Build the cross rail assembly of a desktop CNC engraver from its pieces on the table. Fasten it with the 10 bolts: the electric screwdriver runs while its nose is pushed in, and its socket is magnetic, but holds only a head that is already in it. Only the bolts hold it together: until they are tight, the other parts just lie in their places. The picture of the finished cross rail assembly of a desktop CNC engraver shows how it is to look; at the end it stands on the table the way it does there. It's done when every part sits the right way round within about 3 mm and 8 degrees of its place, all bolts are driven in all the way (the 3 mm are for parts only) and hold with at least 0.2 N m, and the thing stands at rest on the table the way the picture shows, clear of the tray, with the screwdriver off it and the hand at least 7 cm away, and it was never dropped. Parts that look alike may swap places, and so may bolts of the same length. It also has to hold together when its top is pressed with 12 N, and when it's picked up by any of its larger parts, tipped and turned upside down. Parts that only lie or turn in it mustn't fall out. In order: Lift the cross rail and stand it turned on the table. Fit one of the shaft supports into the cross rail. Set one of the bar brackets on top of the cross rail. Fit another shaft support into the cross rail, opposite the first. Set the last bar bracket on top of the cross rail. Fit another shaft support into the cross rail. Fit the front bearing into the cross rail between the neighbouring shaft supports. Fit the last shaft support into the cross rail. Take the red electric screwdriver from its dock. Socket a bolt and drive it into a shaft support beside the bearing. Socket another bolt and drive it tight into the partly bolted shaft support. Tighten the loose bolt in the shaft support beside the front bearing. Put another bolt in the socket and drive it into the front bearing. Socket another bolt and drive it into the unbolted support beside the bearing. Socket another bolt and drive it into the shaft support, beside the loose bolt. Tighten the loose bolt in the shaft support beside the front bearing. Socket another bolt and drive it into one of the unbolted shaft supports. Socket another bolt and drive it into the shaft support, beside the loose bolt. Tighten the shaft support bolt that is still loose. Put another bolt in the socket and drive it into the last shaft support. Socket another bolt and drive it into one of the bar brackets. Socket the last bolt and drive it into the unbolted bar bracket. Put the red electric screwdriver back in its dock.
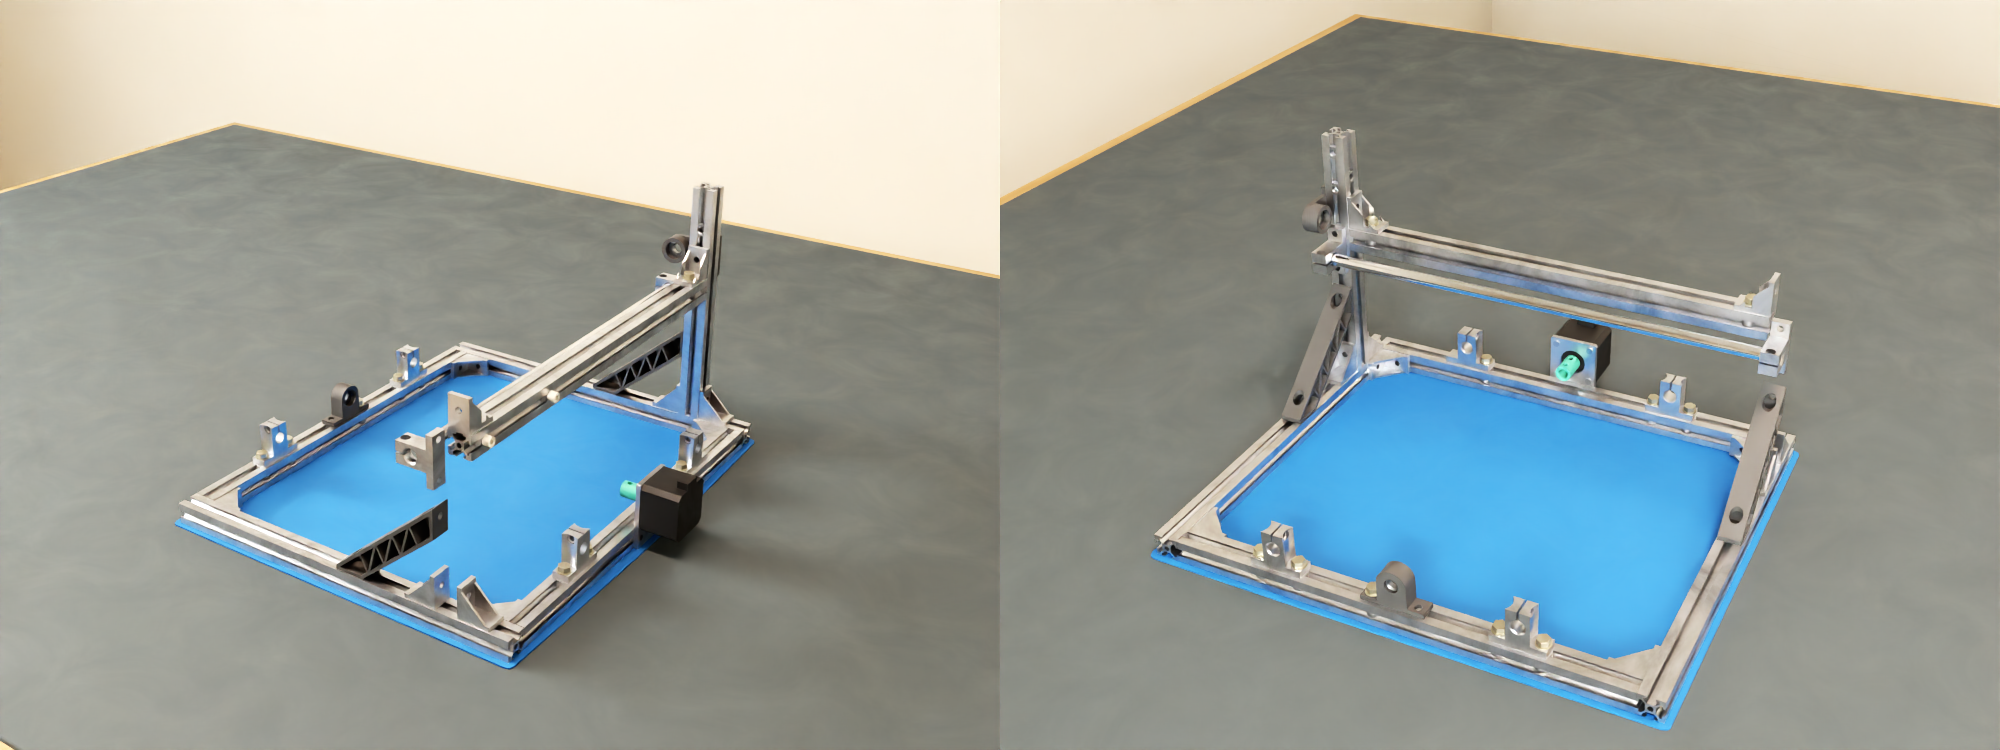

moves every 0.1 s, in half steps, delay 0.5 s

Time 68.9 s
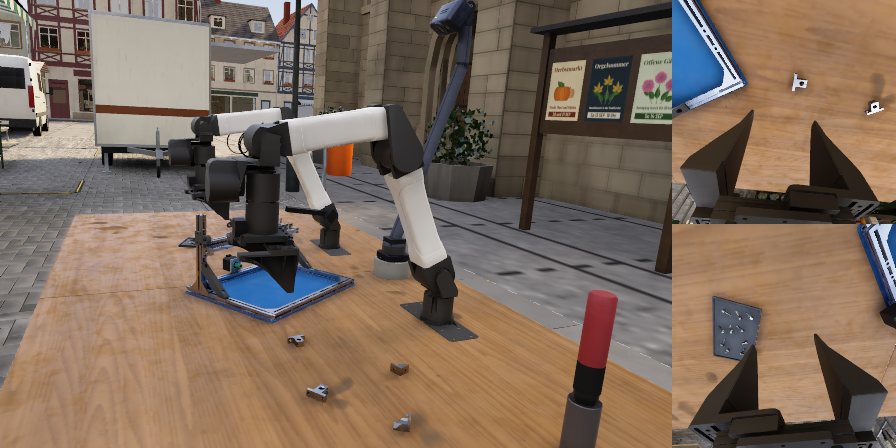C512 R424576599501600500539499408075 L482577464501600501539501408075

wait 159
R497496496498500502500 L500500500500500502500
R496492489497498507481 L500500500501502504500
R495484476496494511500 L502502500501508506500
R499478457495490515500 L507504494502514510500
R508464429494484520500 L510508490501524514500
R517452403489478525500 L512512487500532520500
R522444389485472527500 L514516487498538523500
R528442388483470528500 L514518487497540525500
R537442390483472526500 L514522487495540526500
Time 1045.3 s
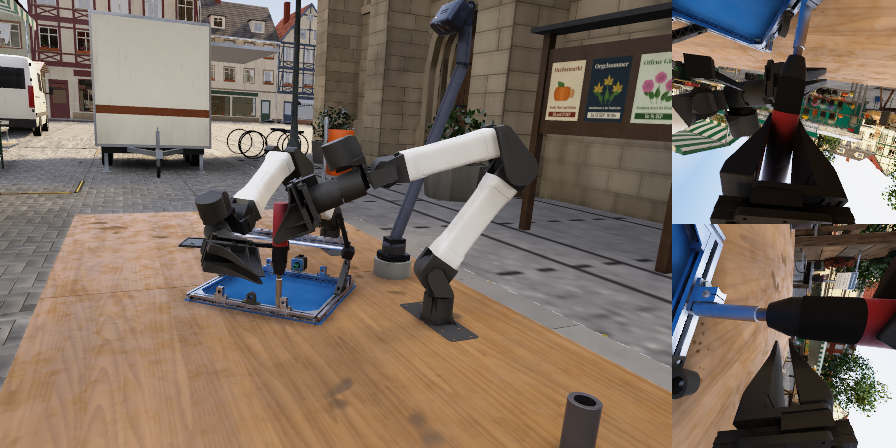C512 R471576479542519411523403490013 L474565491411545497505503400031

hold
hold
L587632507
hold
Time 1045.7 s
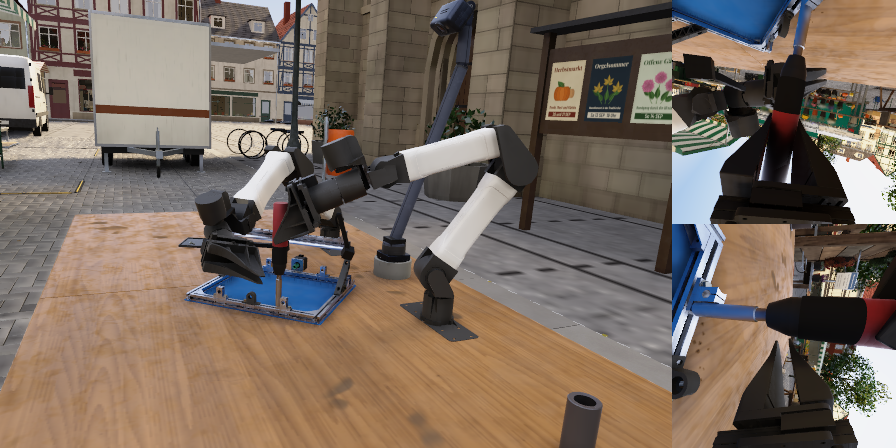C512 R471576479542519411523403490013 L474565491411545496505503400031

hold
hold
hold
L587634505
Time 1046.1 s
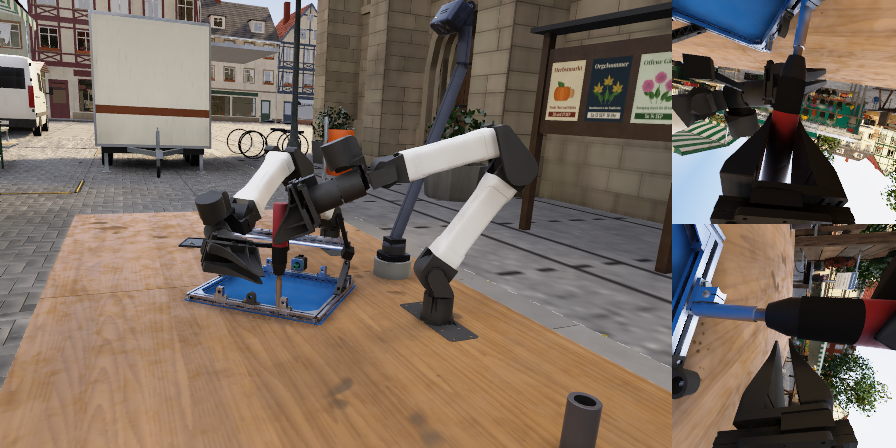C512 R471576479542519411523403490013 L474565491411545496506503400031

hold
L589632506
hold
L589636506
hold
L589638504
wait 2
L587636507
hold
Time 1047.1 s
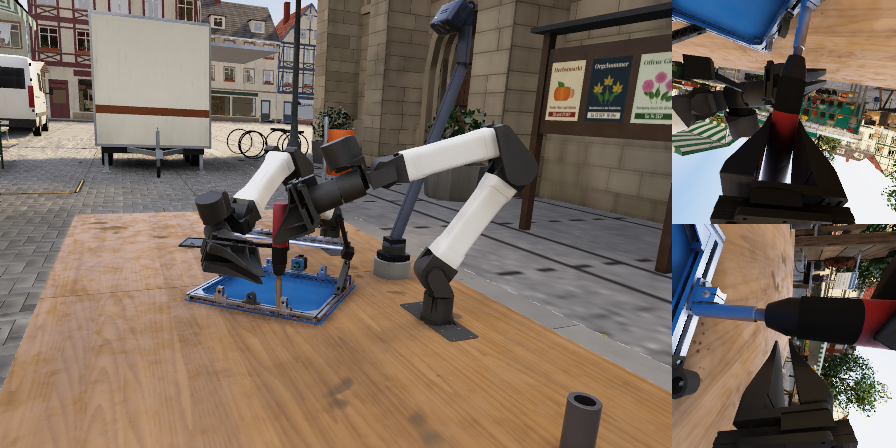C512 R471576479542519411523403490013 L474565491410544497505503400031

hold
L589636506
L593640506
L595642505503500436500
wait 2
L593642506
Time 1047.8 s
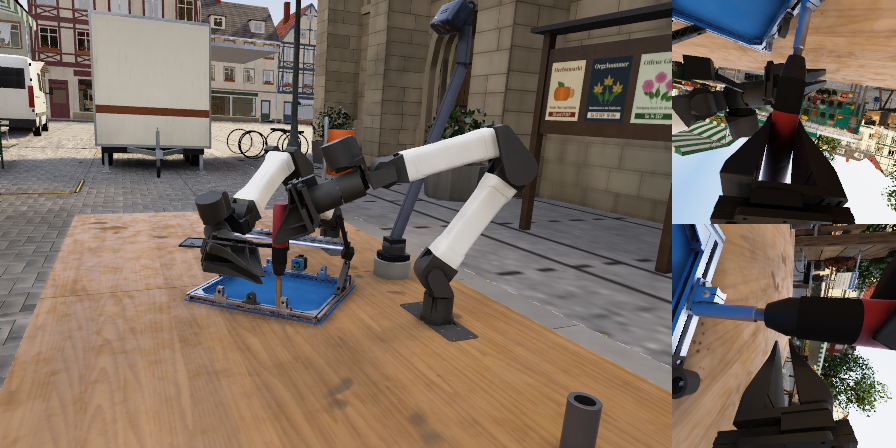C512 R471576479542519411523403490013 L474565491411545497505503400031

L585632505502500440500
L574612503502500449500
L560594504501500457500
L546578505501500465500
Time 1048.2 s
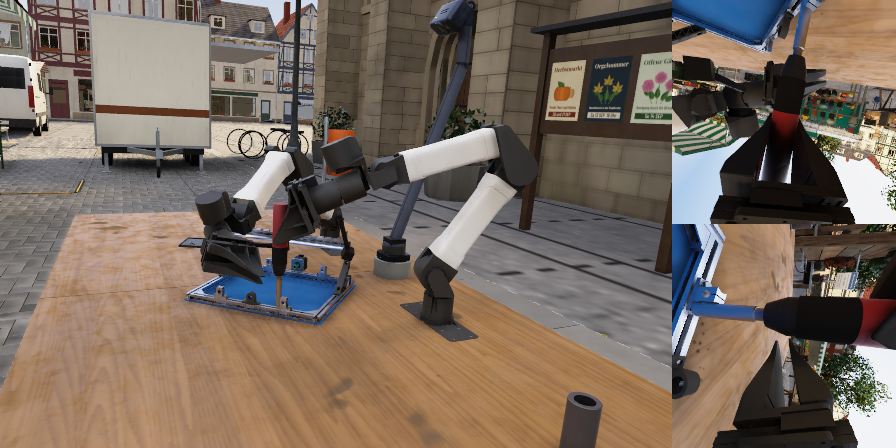C512 R471576479542519411523403490013 L474565491410544497505503400031

L529550504502500477500
L509514502501500494500
L498496500500500500500
L498498500500500500500
L498498500
hold
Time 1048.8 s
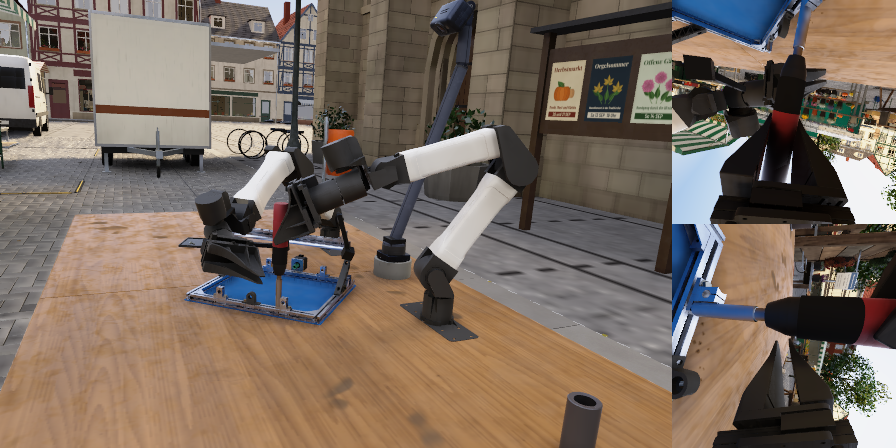C512 R471576479542519411523403490013 L474564491410543497505503400031

hold
hold
hold
hold
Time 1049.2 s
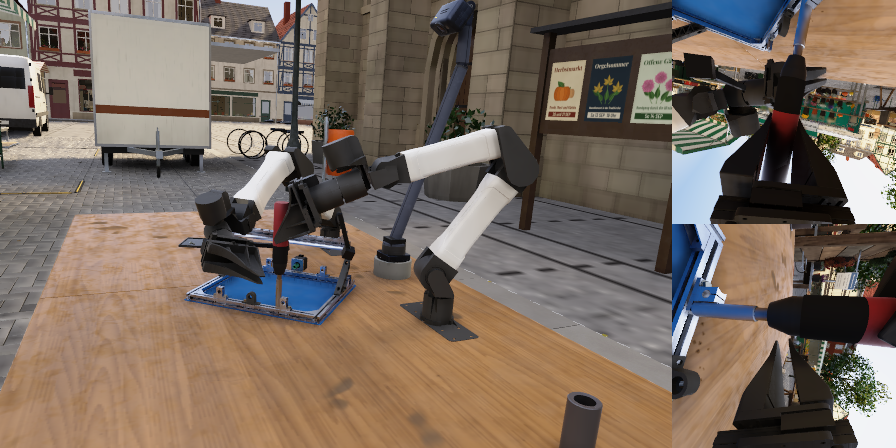C512 R471576479542519411523403490013 L474563491410542497505503400031

L494494501498502502500
L486480501498502509500
L482466500498502513500
L477456498499500516500
L476450501497502517500
L476444501
L478438500
L478432500
L478424500
L478416500
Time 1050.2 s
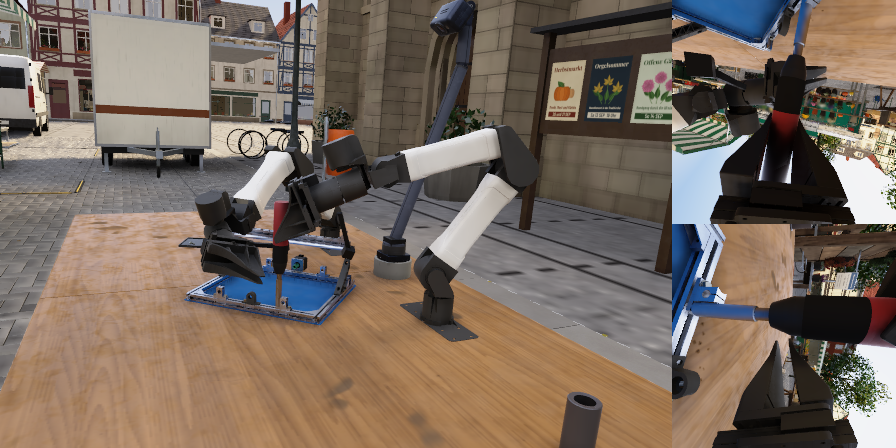C512 R471576479542519411523403490013 L474563491409542497505503400031

L478412502
L480414502
L480418500
L480424500498500521500
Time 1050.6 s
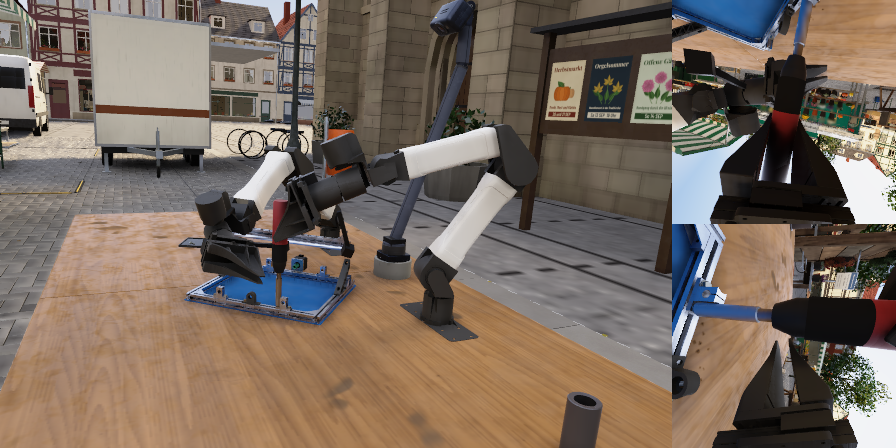C512 R471576479542519411523403490013 L473561491410543497505503400031

L480430500
hold
hold
hold
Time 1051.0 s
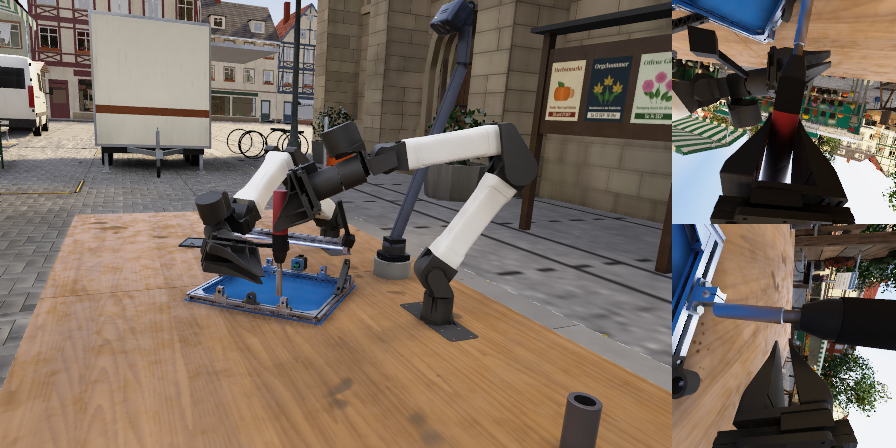C512 R471576479542519411523403490013 L473556491410544497505503400031

hold
hold
hold
hold
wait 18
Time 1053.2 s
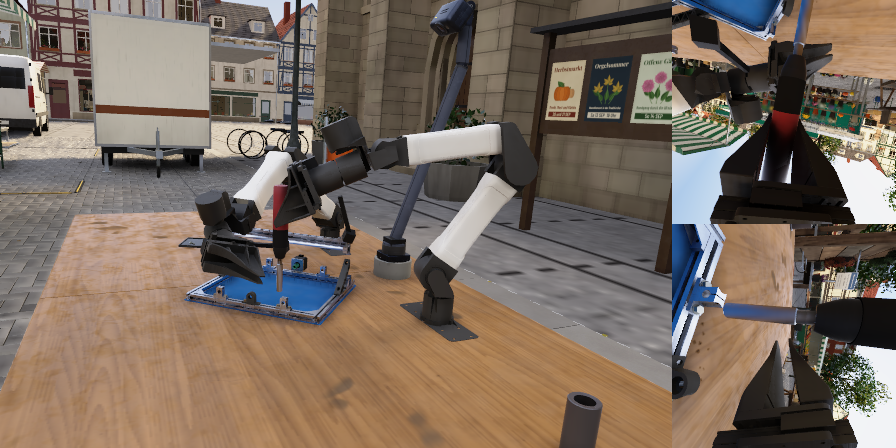C512 R471576479542519411523403490013 L473555491410544497505503400031

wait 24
R500496500
R498484498498502502500 L482444500
R493472495497504505500 L484446499498500523500
R478460492498510509500
R461446490500516512500
R437436492501524516500
R413434501504530518500
R391450518507534517500
R380472534513536514500 L482446500
R380496551518536511500 L478440502499500525500
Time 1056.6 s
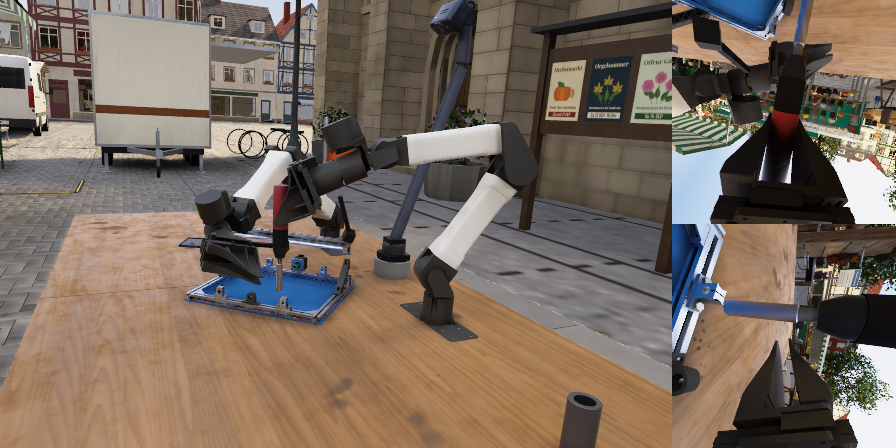C512 R468575478538522410524404487013 L473555491410543497505503400031

R384510560520534508500 L473432506501502526500
R387512566522532508500 L462418516505502534500
R390514571522530506500 L449400529508504539500
R394514579524530505500 L432374546512508549500
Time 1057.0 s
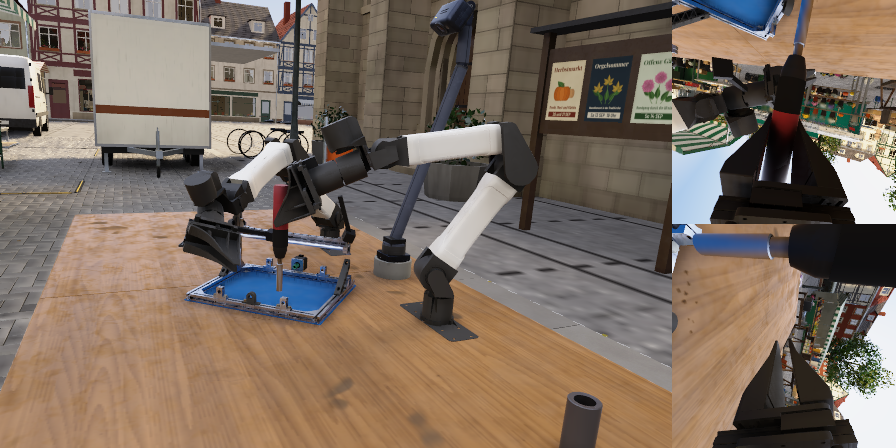C512 R453570480519530407529407476013 L473555491410543497505503400031

R396512582522530506500 L422352561517510554500
R399510588522530506500 L421336573522512559500
R403510595522528506500 L425328583526514558500
R411514604524526505500 L433328591528516558500
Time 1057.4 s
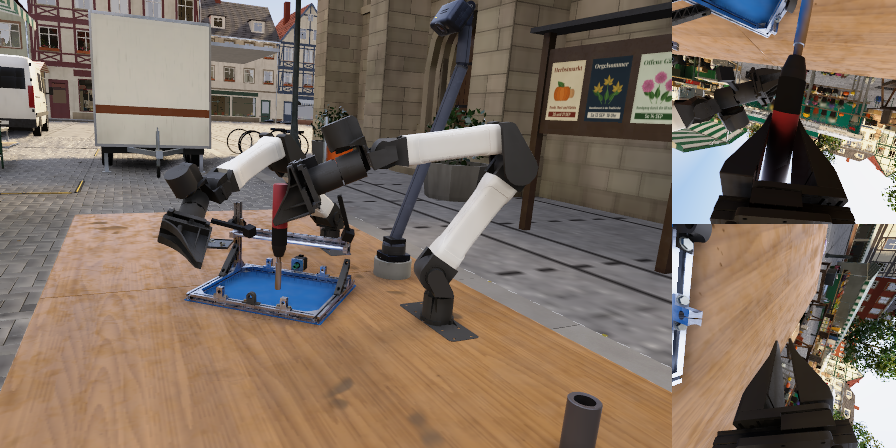C512 R433574490500542409526413459013 L472553493409540499504506400031

R418518608525526503500 L442330595530516557500
R427522613527524501500 L451332600533518554500
R436524615527524501500 L459336602535518552500
R441524622527524501500 L464340605537520550500
